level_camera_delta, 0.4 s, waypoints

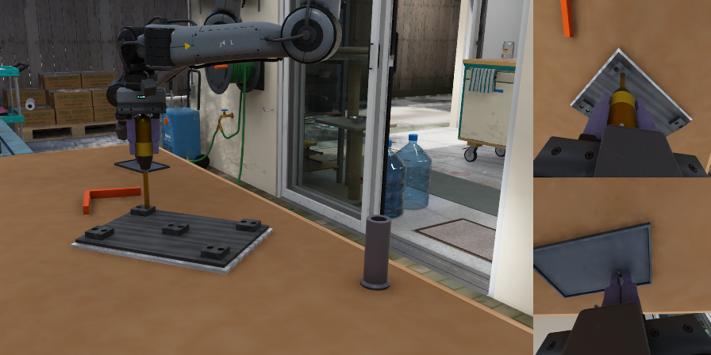R -379 379 1661, 21 96 20, -72 1 70, 6. L -253 239 1138, 0 100 -2, 98 0 19, 35. Base. Camera 400, 0 26 97, 100 -1 0

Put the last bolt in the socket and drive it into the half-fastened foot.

R502502500500500500502 L502505500500499500490 B500499500
